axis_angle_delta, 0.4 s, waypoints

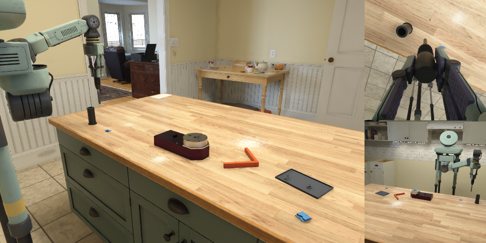R 649 358 1050, 0 0 -100, 45 -89 0, 30. Base. Camera 4 -860 1222, 69 65 -32, 68 -73 -1

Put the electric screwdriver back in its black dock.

position: -1.4 6.6 -1.3; rotation: 0.91 -0.38 0.13 0.2; gripper: 0.0
base: 0.0 0.0 0.0
